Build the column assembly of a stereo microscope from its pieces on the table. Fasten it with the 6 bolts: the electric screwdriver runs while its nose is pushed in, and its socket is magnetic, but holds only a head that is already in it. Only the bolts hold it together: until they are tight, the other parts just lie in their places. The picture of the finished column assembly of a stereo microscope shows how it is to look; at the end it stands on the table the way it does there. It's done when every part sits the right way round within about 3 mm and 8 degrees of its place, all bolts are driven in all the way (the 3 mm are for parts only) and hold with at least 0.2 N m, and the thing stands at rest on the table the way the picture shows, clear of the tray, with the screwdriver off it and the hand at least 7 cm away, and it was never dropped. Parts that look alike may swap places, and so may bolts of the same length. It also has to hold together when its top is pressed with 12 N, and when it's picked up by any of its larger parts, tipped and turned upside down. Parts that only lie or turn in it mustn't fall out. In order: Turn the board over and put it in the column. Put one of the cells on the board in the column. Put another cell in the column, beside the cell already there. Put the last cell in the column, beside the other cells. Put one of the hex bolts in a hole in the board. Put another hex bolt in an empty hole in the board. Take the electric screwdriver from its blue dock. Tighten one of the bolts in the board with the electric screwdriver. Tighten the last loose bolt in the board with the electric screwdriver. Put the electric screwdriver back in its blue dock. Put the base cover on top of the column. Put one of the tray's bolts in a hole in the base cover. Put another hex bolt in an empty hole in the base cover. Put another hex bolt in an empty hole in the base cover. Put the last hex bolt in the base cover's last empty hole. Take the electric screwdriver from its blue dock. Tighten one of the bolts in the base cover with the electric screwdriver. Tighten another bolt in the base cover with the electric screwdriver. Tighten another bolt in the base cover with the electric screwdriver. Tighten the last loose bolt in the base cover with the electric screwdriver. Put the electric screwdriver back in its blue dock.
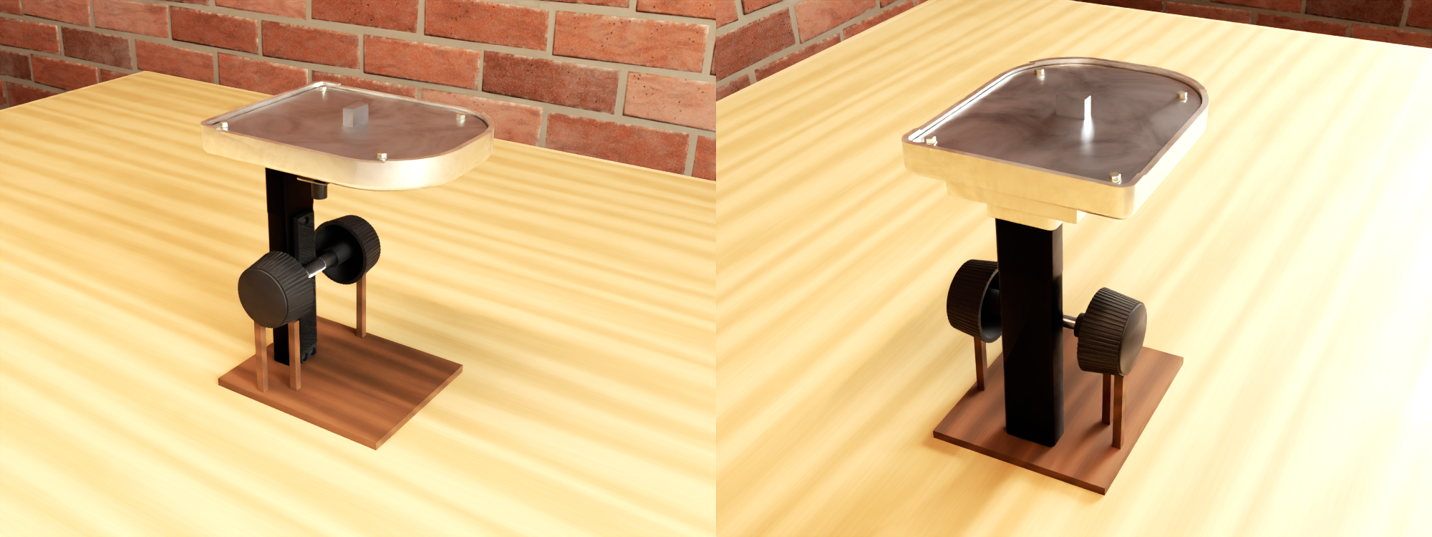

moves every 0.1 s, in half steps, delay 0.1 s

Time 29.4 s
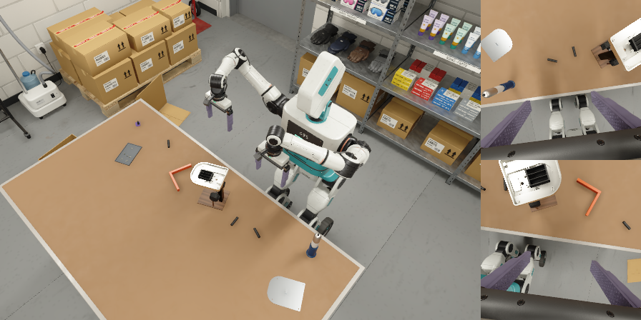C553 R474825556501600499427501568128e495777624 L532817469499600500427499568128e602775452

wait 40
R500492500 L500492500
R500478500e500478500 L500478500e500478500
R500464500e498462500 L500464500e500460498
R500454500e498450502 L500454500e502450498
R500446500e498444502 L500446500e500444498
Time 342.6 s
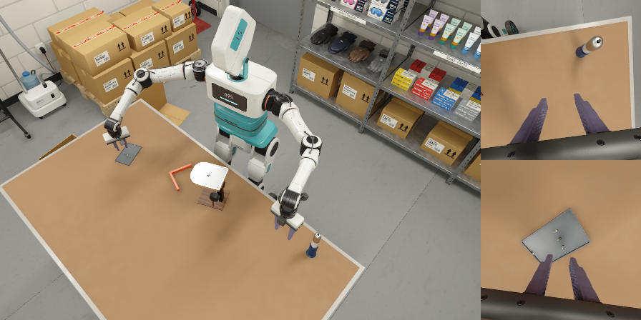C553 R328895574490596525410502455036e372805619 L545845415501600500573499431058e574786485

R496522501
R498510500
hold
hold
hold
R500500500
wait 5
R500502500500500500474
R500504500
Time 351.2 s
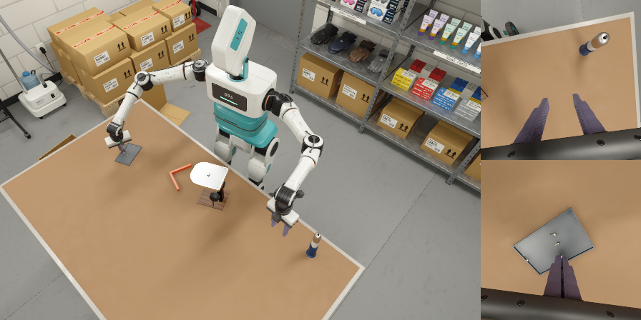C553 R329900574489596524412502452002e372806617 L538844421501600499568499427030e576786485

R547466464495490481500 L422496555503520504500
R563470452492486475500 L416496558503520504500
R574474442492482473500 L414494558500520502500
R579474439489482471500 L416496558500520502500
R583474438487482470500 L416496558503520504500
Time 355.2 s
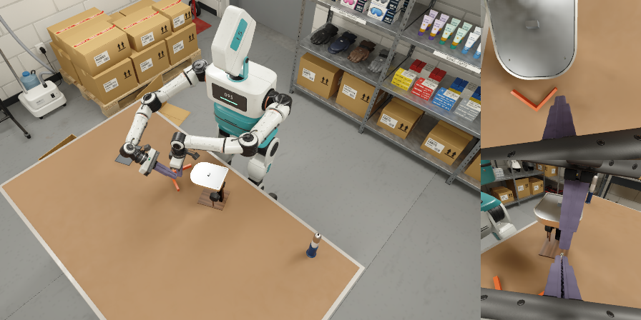C553 R420865501579559485480501402002e385816585 L425858500488599501479499402000e508791492

L492504503
L492504503
L492504503
L496506503
L498506502
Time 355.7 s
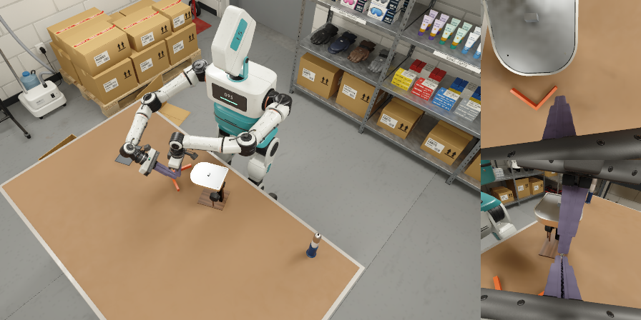C553 R419865501579559485480501402002e385816585 L423859501488599501479499402000e506792494

hold
L500504500
hold
L500504498
hold
L500504500
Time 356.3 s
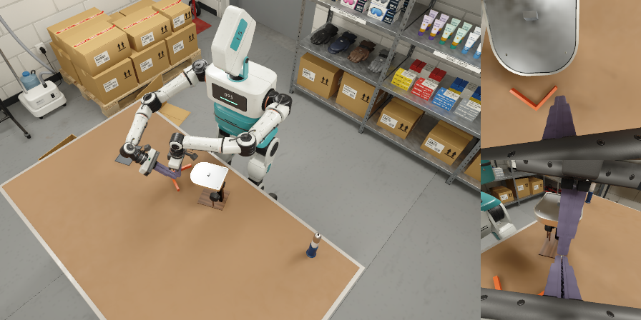C553 R419865501579560485480501402002e385816585 L423860501488599501479499402000e506792494

hold
hold
L502502500
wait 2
L500502500500500498514
L500504500500500498511
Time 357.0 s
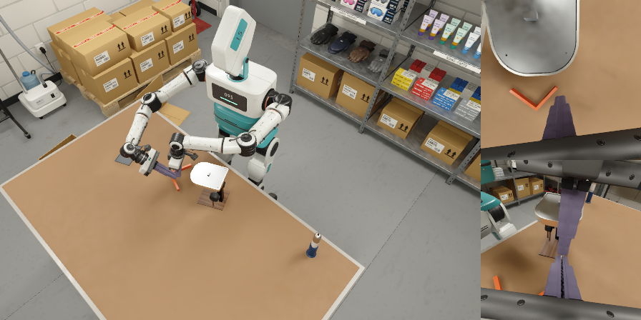C553 R420865501579560485480501402002e385816585 L423860501488599501479499402000e506792494

L500504500500500500500
hold
hold
hold
hold
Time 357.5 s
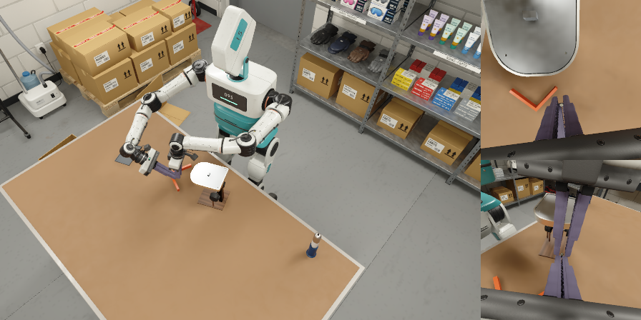C553 R419865501579559485480501402002e385816585 L423861501489599501479499402011e506793494

L500498500
hold
hold
hold
hold
L500500500500500500489
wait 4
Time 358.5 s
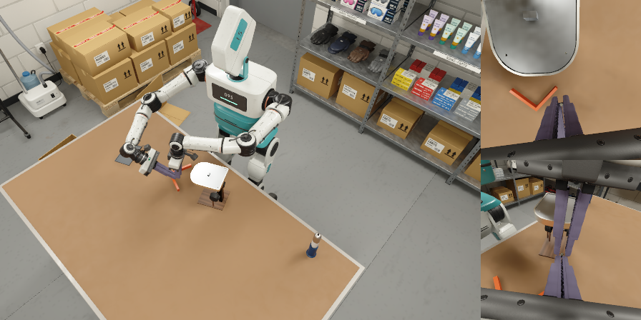C553 R420865501579559485480501402002e385816585 L423860501489599501479499402005e506793494

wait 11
R500500500500500500514
R500500500500500500510
hold
hold
hold
hold
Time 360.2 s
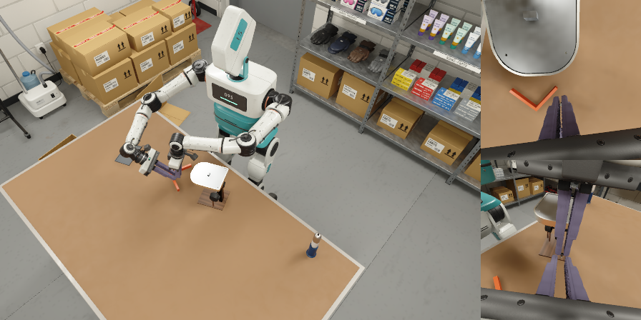C553 R419865501579559485480501402012e385816585 L423860501489599501479499402005e506793494

R498500500 L500498500
R494502501 L500494500
R488504502 L500490500
R479506505500502500500 L506482499500502500500
R467508511504504501524 L514470496500508498500
